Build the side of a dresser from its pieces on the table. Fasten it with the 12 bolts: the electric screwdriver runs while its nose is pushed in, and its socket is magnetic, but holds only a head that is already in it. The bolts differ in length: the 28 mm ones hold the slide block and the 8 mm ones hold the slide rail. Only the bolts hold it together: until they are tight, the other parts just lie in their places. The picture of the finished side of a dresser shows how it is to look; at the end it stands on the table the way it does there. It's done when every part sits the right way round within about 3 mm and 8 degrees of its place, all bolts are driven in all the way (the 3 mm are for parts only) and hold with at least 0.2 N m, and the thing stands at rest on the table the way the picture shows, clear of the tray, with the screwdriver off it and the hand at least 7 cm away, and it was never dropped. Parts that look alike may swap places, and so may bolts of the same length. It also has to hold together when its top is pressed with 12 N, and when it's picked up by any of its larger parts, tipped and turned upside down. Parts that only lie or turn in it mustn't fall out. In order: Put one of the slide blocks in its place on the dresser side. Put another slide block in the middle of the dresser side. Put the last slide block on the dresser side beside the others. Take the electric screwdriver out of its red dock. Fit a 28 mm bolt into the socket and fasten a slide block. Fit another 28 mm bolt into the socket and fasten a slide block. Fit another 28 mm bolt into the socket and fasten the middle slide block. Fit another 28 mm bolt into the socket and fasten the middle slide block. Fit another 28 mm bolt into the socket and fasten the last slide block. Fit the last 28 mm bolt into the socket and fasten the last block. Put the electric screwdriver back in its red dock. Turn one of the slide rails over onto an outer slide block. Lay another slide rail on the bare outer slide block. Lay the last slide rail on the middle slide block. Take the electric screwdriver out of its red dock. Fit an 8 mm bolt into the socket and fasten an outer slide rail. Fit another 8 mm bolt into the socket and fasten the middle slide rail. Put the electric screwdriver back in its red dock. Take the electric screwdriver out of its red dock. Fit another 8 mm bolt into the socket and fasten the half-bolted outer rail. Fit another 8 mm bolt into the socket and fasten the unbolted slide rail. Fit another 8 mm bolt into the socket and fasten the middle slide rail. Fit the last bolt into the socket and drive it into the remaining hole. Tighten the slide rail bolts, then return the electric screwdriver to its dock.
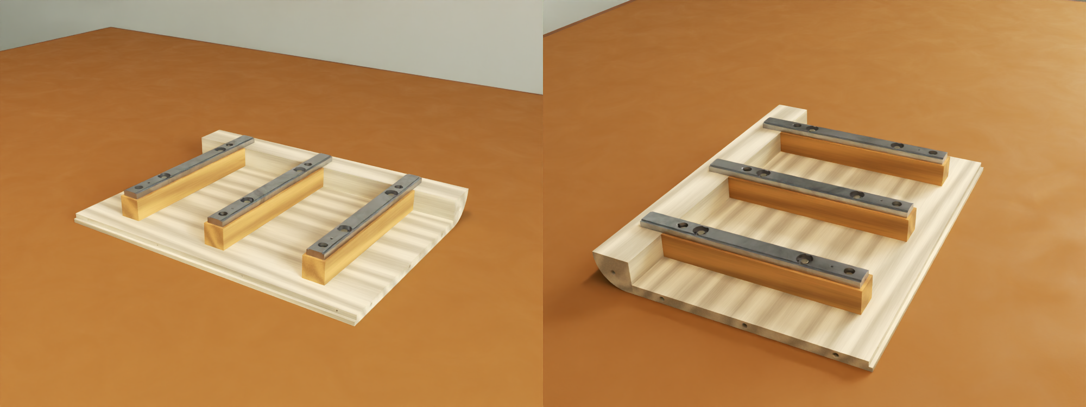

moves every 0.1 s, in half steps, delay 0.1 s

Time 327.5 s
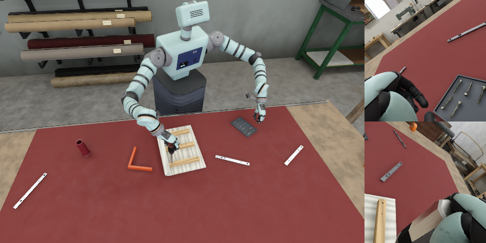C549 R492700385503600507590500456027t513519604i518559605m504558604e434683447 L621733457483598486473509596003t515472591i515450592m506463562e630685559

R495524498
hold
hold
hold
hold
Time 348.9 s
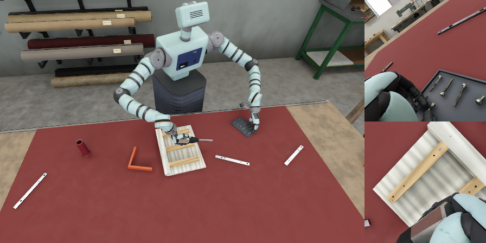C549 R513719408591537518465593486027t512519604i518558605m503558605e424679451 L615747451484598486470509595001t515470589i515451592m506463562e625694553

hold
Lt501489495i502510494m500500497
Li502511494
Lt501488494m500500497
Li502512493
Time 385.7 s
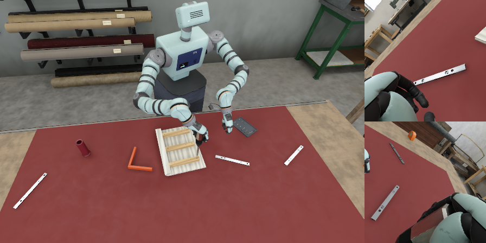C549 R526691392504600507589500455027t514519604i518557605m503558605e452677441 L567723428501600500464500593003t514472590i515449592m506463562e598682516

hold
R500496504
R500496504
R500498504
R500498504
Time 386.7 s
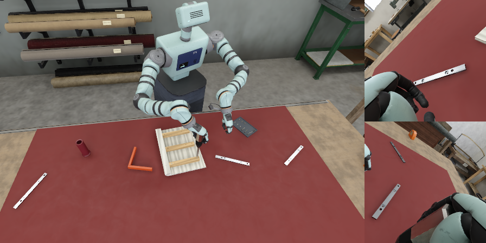C549 R526694392504600507589500455027t513519604i518557605m503558605e451678441 L567723428501600500464500593003t514472590i515449592m506463562e598682516

R500504504
R500502504
R498502504i498486495
R501500503
R501500503m501493498
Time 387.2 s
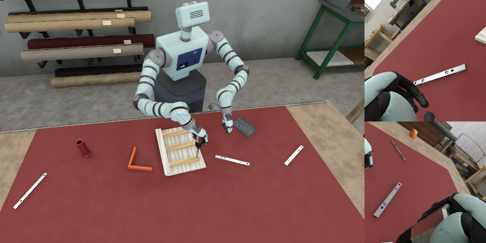C549 R526697392504600507589500455027t513518604i517557605m503558605e451680442 L567723428501600500464500593003t514472590i515449592m506463562e598682516

hold
R500496504
R500498504
R500498504t501520495
hold
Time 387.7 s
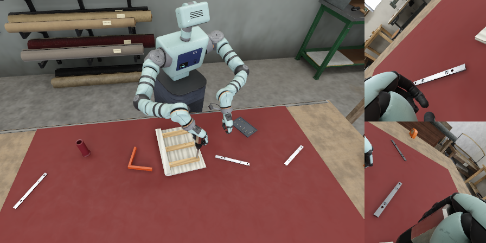C549 R526698392504600507589500455027t513518604i517557605m504558605e451681442 L567723428501600500464500593003t514472590i515449592m506463562e598682516

R500498504
Ri500487496
R501494503t501521494
hold
hold
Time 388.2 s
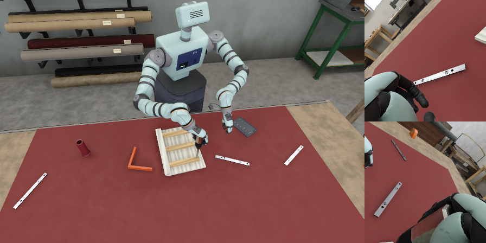C549 R526698392504600507589500455027t512518604i517557605m504558605e451681442 L567723428501600500464500593003t514472590i515449592m506463562e598682516

hold
hold
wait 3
R498494504t502520494
Rt502519495i499488496
R500496504503500499500t502518496i499489497
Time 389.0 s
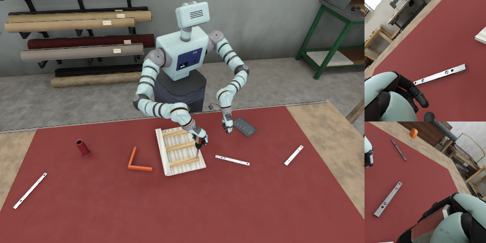C549 R526698392504600507589500455027t512518604i518557605m504558606e451681442 L567723428501600500464500593003t514472590i515449592m506463562e598682516

R501496507503500497500t502517496m500494498
R500496509505500498500
R500496509505500498500
R501496507t502516496i500489497
R500496504503500499500
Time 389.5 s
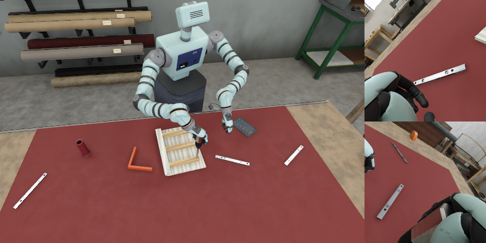C549 R527698393505599511589500455027t512518604i517557605m504558605e451681442 L567723428501600500464500593003t514472590i515449592m506463562e598682516

R500496504
Rt503516496
Ri499490497
hold
hold
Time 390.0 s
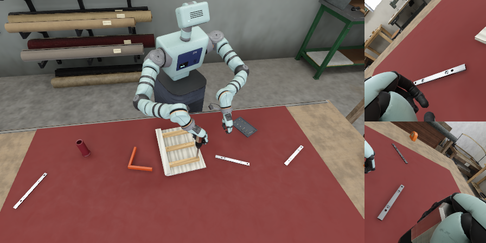C549 R527698393506599512589500455027t512518604i518557605m504559605e451681442 L567723428501600500464500593003t514472590i515449592m506463562e598682516

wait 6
Rt503516496
hold
hold
R500500504
R500506504
R500510504
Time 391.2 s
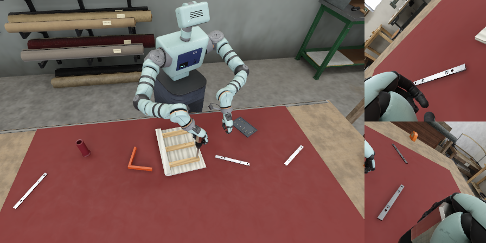C549 R527698393506599512589500455027t512518604i517557605m504559605e451681442 L567723428501600500464500593003t514472590i515449592m506463562e598682516

R501512503
R499516502
R499516502
R499520502
R499522502
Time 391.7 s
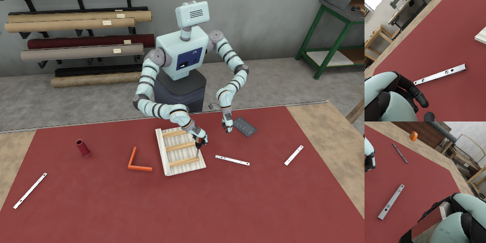C549 R527699393506599511589499455027t512519604i517557605m504558605e451682442 L567723429501600500464500593003t514472590i515449592m506463562e597682516

R500522500t502516496
R500524500
hold
R499526502
hold
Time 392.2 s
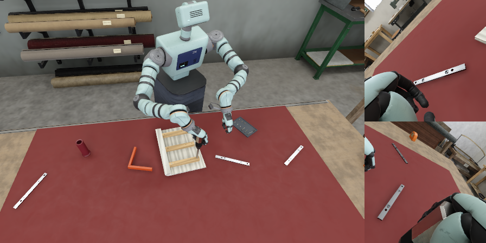C549 R527700393507599511589499455027t512518604i517557605m504558605e451682442 L567723429501600500464500593003t514472590i515449592m506463562e597682515

hold
R498524499
hold
hold
hold
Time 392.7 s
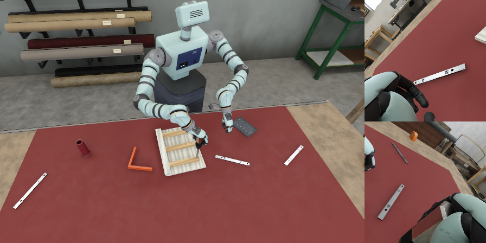C549 R527700393507599511589499455027t512518604i517557605m504558605e451682442 L567723429501600500464500593003t514472590i515449592m506463562e597682515

hold
hold
R497524501
hold
hold
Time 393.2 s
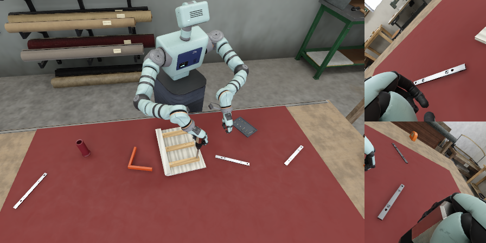C549 R527700393507599511589499455027t512518604i517557605m504558605e451683442 L567723429501600500464500593003t514472590i515449592m506463562e597682515

R499524502
hold
hold
hold
hold
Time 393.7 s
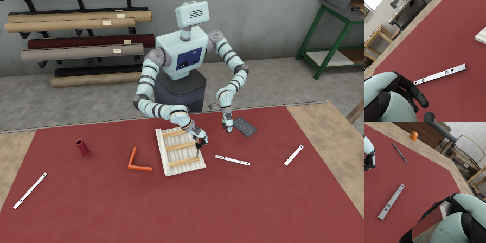C549 R527700393507599511589499455027t512518604i517557605m504558605e451683442 L567723429501600500464500593003t514472590i515449592m506463562e597682515

R497524501
hold
hold
hold
R499524502
